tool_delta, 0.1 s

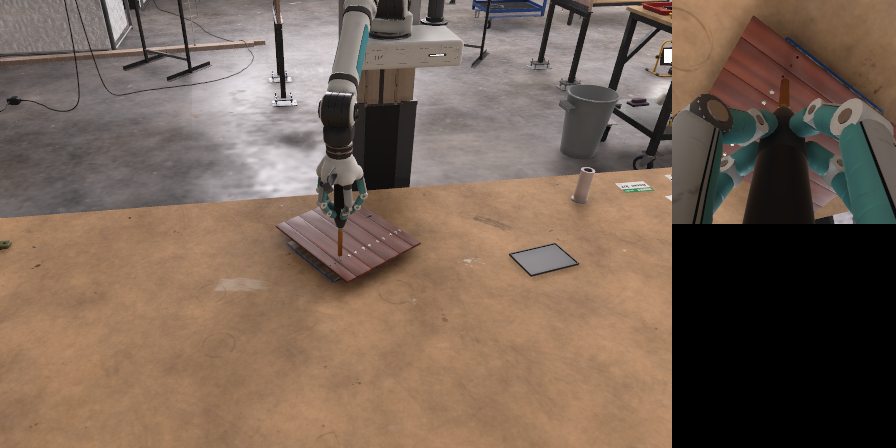R 9 678 1063, 2 100 1, -36 -1 93, 27, tips 0 -22 144, 20 -6 145, 11 17 145, -13 17 144, -22 -6 144. Base. Camera 864, 0 56 83, 100 0 0

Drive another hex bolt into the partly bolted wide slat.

R501500502500500500485t497518490i481507488m482481483r515472478l529514479 B500500500
